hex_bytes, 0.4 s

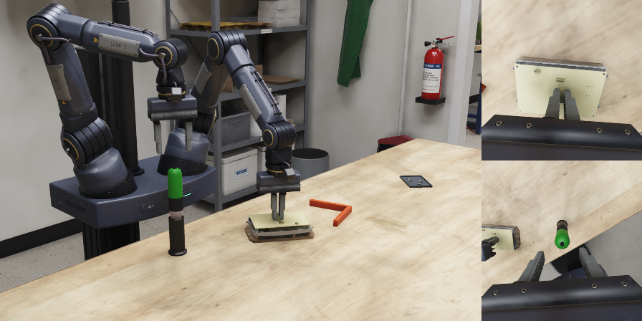R -163 368 1373, 0 100 0, -95 0 -32, 60. L 98 590 1487, 0 100 1, -99 0 -17, 7. Base. Camera 644, 0 28 96, 100 0 0

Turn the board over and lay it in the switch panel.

8008008008008008007357FA7F3838800800800FF8800800800
